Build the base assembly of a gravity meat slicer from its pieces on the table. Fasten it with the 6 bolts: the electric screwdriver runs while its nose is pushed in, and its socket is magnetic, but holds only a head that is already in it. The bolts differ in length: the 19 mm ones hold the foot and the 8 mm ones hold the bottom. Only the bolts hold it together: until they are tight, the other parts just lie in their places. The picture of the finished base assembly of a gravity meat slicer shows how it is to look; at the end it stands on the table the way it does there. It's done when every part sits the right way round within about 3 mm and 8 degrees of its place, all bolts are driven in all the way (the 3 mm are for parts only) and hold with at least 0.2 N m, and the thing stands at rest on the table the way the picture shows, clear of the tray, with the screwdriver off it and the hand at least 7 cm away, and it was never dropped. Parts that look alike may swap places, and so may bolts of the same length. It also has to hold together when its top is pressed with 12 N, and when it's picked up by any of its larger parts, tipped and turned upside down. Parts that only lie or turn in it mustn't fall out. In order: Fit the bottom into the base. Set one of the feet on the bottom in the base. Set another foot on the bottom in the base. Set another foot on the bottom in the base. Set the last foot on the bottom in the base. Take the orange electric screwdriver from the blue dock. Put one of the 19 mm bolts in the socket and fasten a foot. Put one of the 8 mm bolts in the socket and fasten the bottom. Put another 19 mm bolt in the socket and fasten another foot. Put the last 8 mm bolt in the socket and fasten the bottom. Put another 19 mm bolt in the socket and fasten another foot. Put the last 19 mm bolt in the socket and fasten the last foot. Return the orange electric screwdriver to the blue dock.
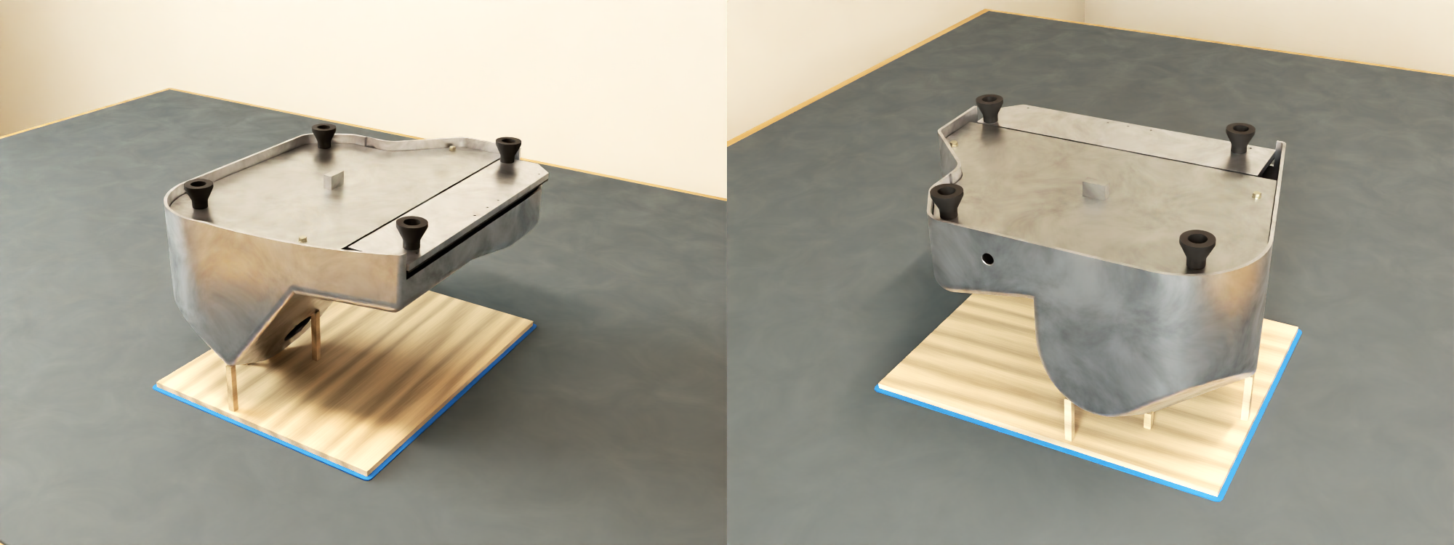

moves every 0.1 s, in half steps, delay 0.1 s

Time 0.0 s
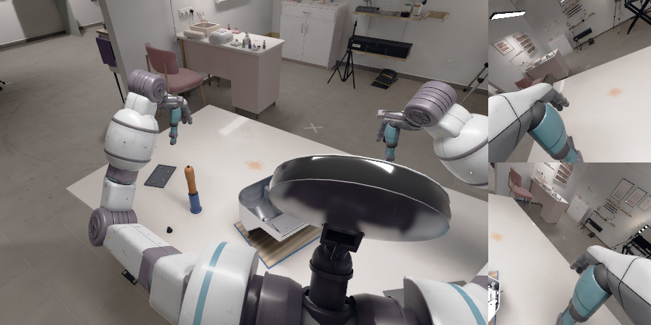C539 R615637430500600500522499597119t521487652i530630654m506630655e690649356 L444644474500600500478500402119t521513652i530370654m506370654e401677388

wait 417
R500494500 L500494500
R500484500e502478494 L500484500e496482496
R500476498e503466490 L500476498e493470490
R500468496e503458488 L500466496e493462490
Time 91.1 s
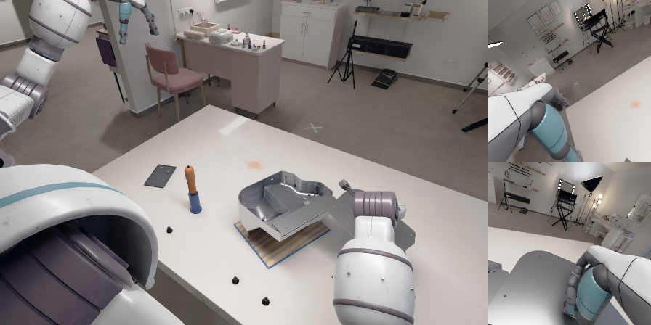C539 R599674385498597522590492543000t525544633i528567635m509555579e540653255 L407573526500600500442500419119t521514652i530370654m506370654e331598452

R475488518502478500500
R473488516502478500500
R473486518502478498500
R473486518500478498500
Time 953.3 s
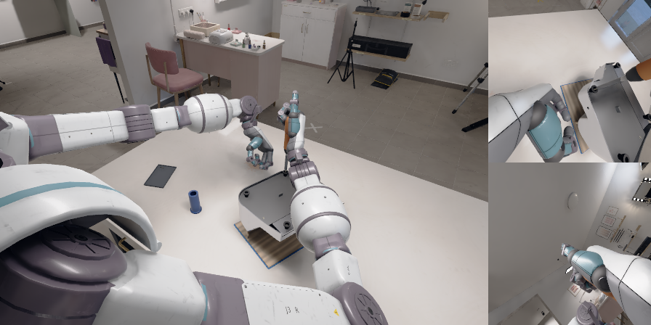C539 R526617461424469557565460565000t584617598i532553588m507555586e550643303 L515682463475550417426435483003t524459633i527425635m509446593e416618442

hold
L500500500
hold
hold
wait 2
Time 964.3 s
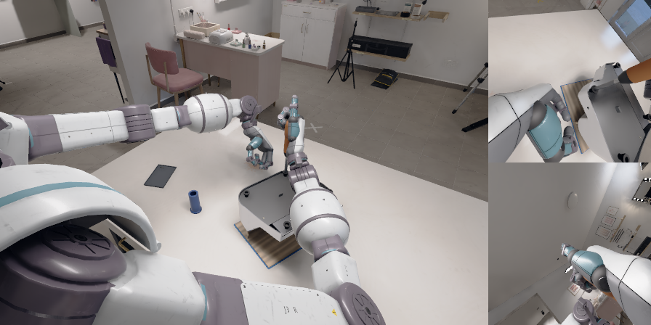C539 R526621461424470557564460565000t584617598i532553588m507555586e549644304 L515682463475550417426435483003t524459633i527425635m509446593e416618442

Re492514498
hold
hold
hold
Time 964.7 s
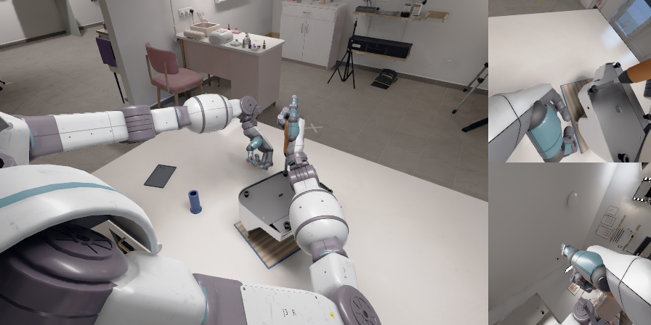C539 R526621461424470557564460565000t584617598i532553588m507555586e548645303 L515683463475550417426435483003t524459633i527425635m509446593e416619443

hold
hold
hold
hold
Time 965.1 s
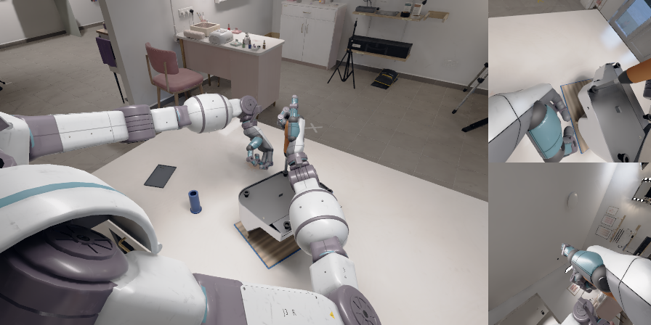C539 R526621461424470557564460565000t584617598i532553588m507555586e548645303 L515682463475550417426435483003t524459633i527425635m509446593e416619443

hold
hold
hold
hold
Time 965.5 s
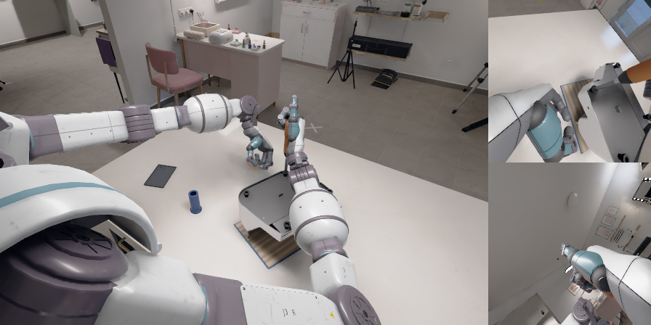C539 R526621461424470557564460565000t584617598i532553588m507555586e548645303 L515682463475550417426435483003t524459633i527425635m509446593e416619443

hold
hold
hold
hold
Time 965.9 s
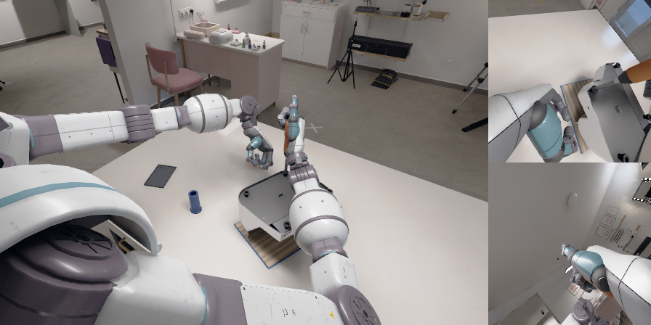C539 R526621461424470557564460565000t584617598i532553588m507555586e548645303 L515682463475550417426435483003t524459633i527425635m509446593e416619443

hold
hold
hold
hold
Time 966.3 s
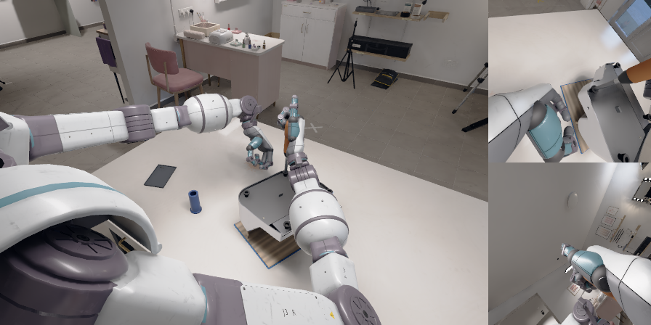C539 R526621461424470557564460565000t584617598i532553588m507555586e548645303 L515682463475550417426435483003t524459633i527425635m509446593e416619443

hold
hold
hold
hold
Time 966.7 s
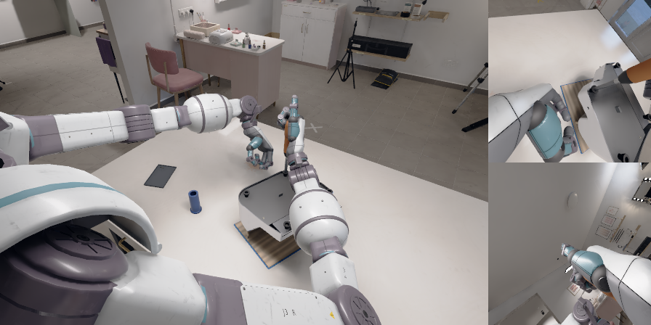C539 R526621461424470557564460565000t584617598i532553588m507555586e548645303 L515682463475550417426435483003t524459633i527425635m509446593e416619443

hold
hold
hold
hold
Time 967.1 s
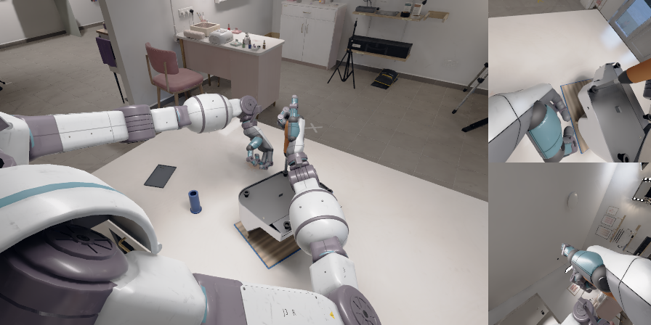C539 R526621461424470557564460565000t584617598i532553588m507555586e548645303 L515682463475550417426435483003t524459633i527425635m509446593e416619443

hold
hold
hold
hold
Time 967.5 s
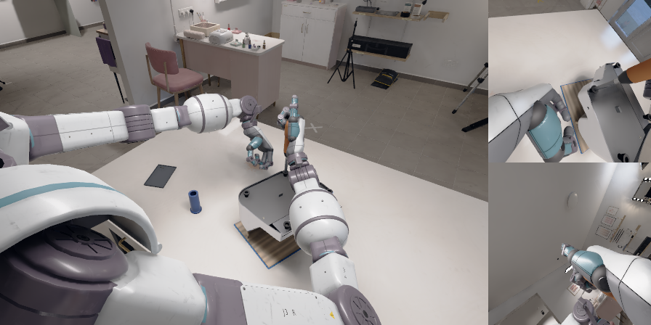C539 R526621461424470557564460565000t584617598i532553588m507555586e548645303 L515682463475550417426435483003t524459633i527425635m509446593e416619443

hold
hold
hold
hold
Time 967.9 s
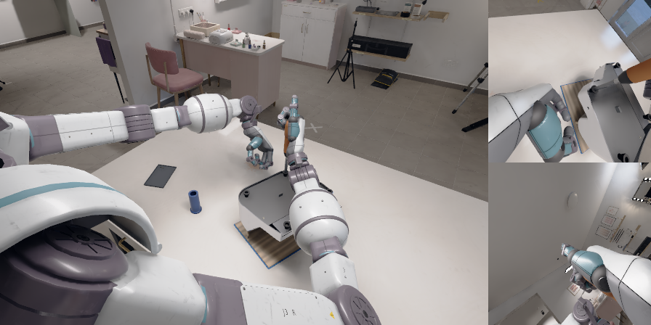C539 R526621461424470557564460565000t584617598i532553588m507555586e548645303 L515682463475550417426435483003t524459633i527425635m509446593e416619443

hold
hold
hold
hold
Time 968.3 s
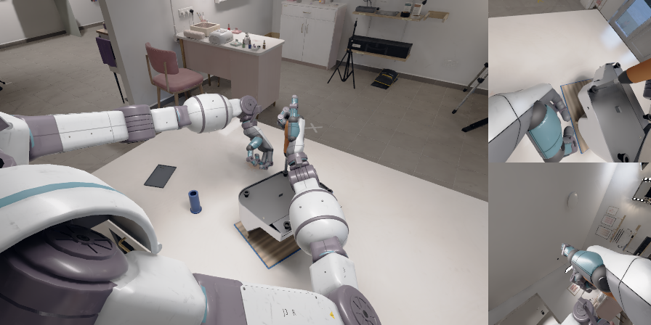C539 R526621461424470557564460565000t584617598i532553588m507555586e548645303 L515682463475550417426435483003t524459633i527425635m509446593e416619443

hold
hold
hold
hold
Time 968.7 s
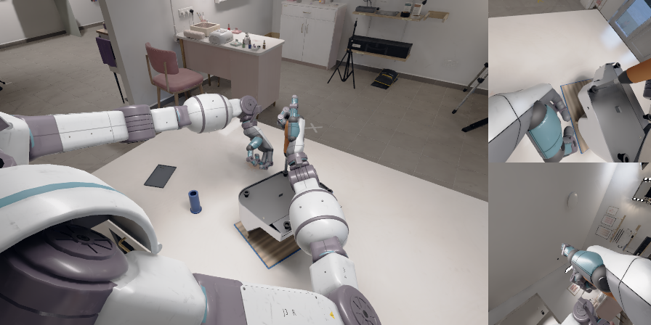C539 R526621461424470557564460565000t584617598i532553588m507555586e548645303 L515682463475550417426435483003t524459633i527425635m509446593e416619443

hold
hold
hold
hold
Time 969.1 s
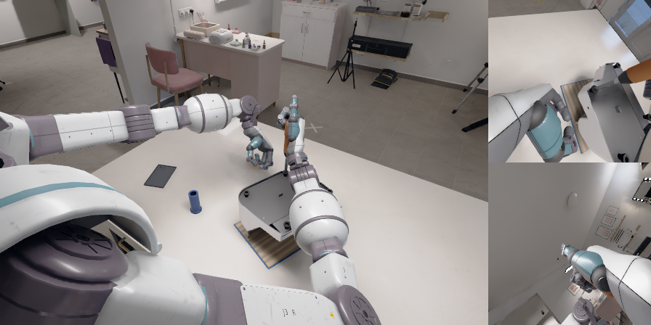C539 R526621461424470557564460565000t584617598i532553588m507555586e548645303 L515682463475550417426435483003t524459633i527425635m509446593e416619443

hold
hold
hold
hold
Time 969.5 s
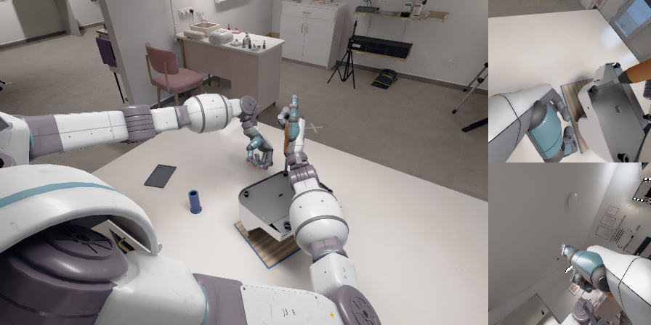C539 R526621461424470557564460565000t584617598i532553588m507555586e548645303 L515682463475550417426435483003t524459633i527425635m509446593e416619443

hold
hold
R500504500
R500506500
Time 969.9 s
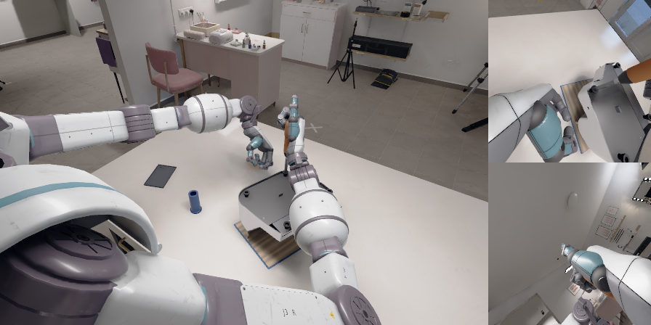C539 R526621461424470557564460565000t584617598i532553588m507555586e548645303 L515682463475550417426435483003t524459633i527425635m509446593e416619443

R500510500
hold
R502508500
R502508500
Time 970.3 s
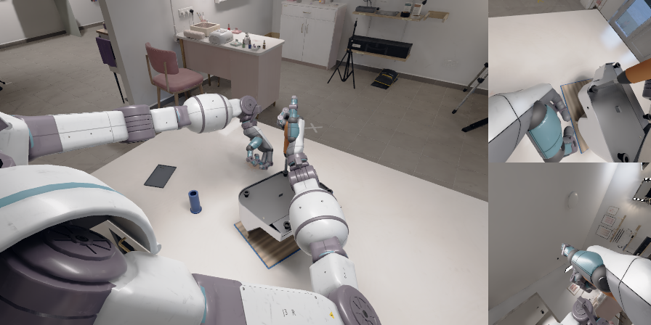C539 R526622461423470557564459565000t584617598i532553588m507555586e548645303 L515682463475550417426435483003t524459633i527425635m509446593e416619443

R502510500
hold
hold
R502508502
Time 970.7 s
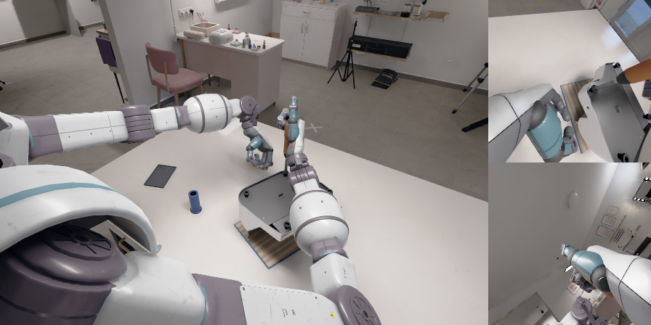C539 R526622461423471557564459565000t584617598i532553588m507555586e548645303 L515682463475550417426435483003t524459633i527425635m509446593e416619443

R502510502
hold
hold
R502508500
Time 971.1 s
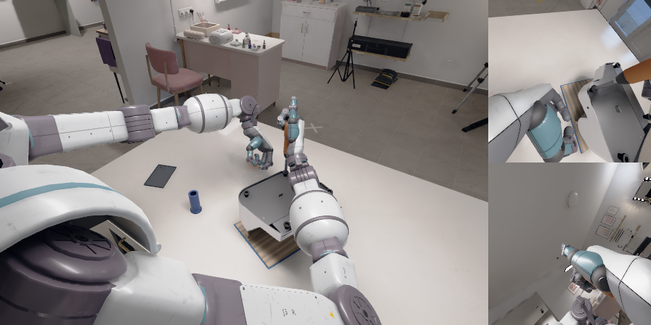C539 R526623461423471557564459565000t584617598i532553588m507555586e548645303 L515682463475550417426435483003t524459633i527425635m509446593e416619443

R502510500
hold
hold
hold
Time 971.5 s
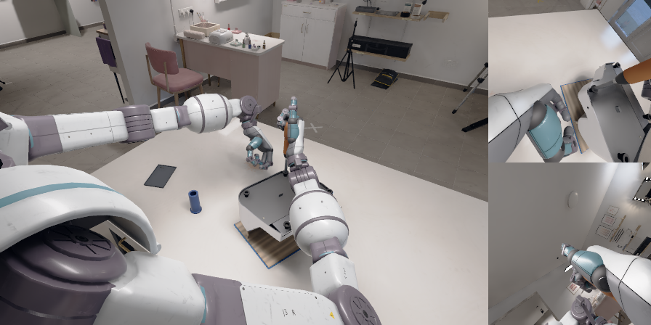C539 R526623461423471557564459565000t584617598i532553588m507555586e548645303 L515682463475550417426435483003t524459633i527425635m509446593e416619443

hold
hold
R504510500502500504500
hold
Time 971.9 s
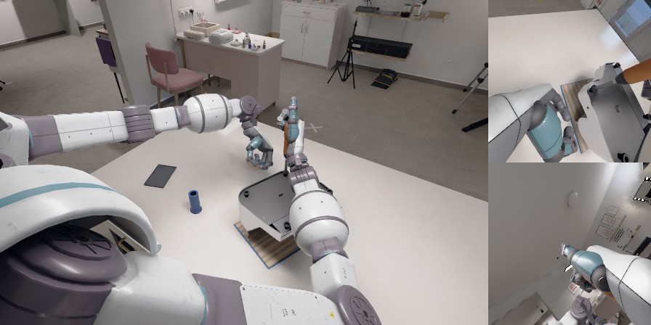C539 R526623461423471557564459565000t584617598i532553588m507555586e548645303 L515682463475550417426435483003t524459633i527425635m509446593e416619443

hold
R502510502500500506500
hold
hold
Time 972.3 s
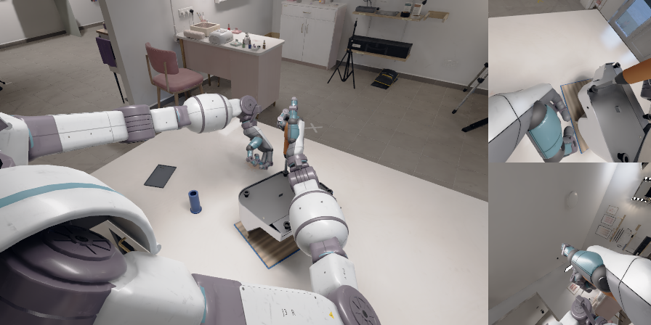C539 R526623461423470557564460565000t584617598i532553588m507555586e548645303 L515682463475550417426435483003t524459633i527425635m509446593e416619443

R502510500
R502510500
hold
hold
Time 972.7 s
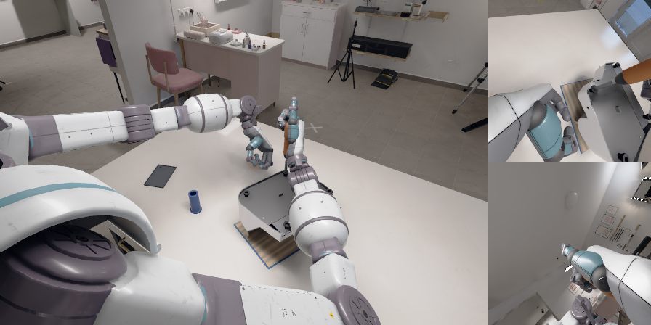C539 R526623461423471557564460565000t584617598i532553588m507555586e548646303 L515682463475550417426435483003t524459633i527425635m509446593e416619443

hold
R502512500
hold
hold
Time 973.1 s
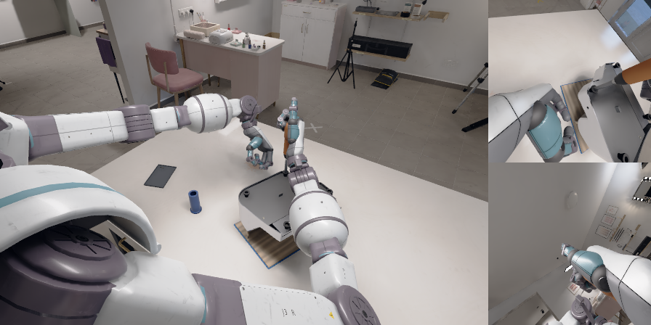C539 R526623461423470557564460565000t584617598i532553588m507555586e548646303 L515682463475550417426435483003t524459633i527425635m509446593e416619443

R502510502
hold
R502512502
hold
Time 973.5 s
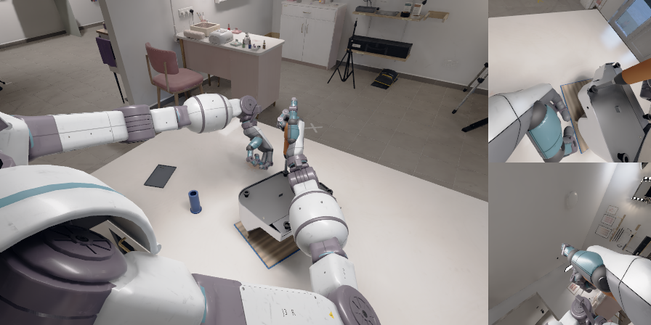C539 R526623461423470557564460565000t584617598i532553588m507555586e548646303 L515682463475550417426435483003t524459633i527425635m509446593e416619443

hold
R502510500
hold
hold
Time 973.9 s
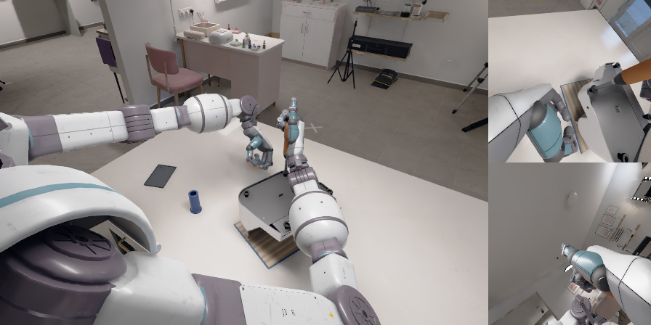C539 R526624461423471557564460565000t584617598i532553588m507555586e548646303 L515682463475550417426435483003t524459633i527425635m509446593e416619443

R502512500
hold
hold
hold
